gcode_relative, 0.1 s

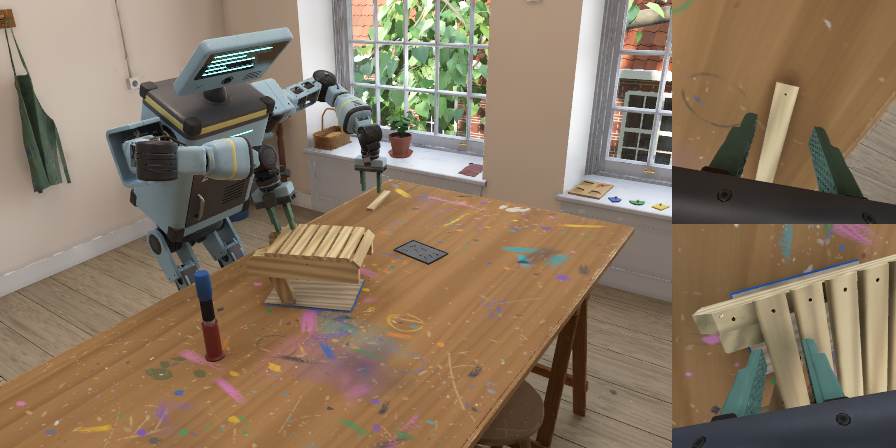R 435 -82 186, 23 10 -97, 88 39 25, 35. L 304 516 82, 0 0 -100, -97 -25 0, 50. Base. Camera 1550 -1178 868, -59 70 -40, 78 62 -6

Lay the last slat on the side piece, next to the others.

T2 G91 G1 X-0.1 Y1.4 Z-3.0
